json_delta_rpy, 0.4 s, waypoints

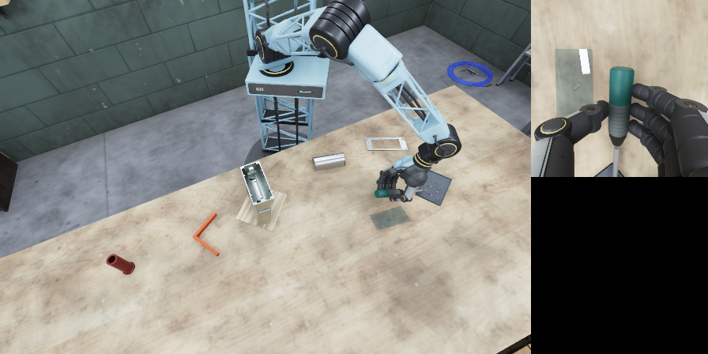R 516 530 65, 12 -27 -96, -91 -41 0, 25, tips 0 -25 176, 30 24 178, 0 24 178, -30 23 178. Base. Camera 1110 251 970, -53 -20 -82, -21 97 -10

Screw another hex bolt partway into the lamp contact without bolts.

{"arm": {"position": {"x": -7.5, "y": 24.2, "z": -2.5}, "rotation": {"roll": 0.0, "pitch": 0.1, "yaw": 2.2}, "grip": 0.07, "thumb": {"thumb_x": 0.0, "thumb_y": 24.9, "thumb_z": -10.9}, "index": {"index_x": 0.0, "index_y": -13.8, "index_z": -4.9}, "middle": {"middle_x": 0.0, "middle_y": -15.2, "middle_z": -5.4}, "ring": {"ring_x": 0.0, "ring_y": -15.1, "ring_z": -5.2}}}
